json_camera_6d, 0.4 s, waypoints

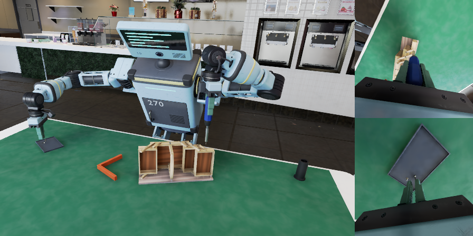R -724 98 1242, -3 92 38, 11 38 -92, 8. L 123 -30 910, -3 93 38, 13 38 -92, 28. Base. Camera 1386, 3 -93 -38
{"right": {"position": [-0.724, 0.098, 1.242], "rotation": [0.994, -0.015, 0.112, 0.109, 0.381, -0.918], "gripper": 0.008}, "left": {"position": [0.123, -0.030, 0.910], "rotation": [0.991, -0.021, 0.132, 0.130, 0.378, -0.917], "gripper": 0.028}, "base": [0.000, 0.000, 0.000]}

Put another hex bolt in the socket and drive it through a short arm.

{"right": {"position": [-0.728, 0.110, 1.244], "rotation": [0.999, 0.022, 0.023, 0.013, 0.381, -0.925], "gripper": 0.009}, "left": {"position": [0.123, -0.023, 0.913], "rotation": [0.991, -0.021, 0.132, 0.130, 0.375, -0.918], "gripper": 0.000}, "base": [0.000, 0.000, 0.000]}
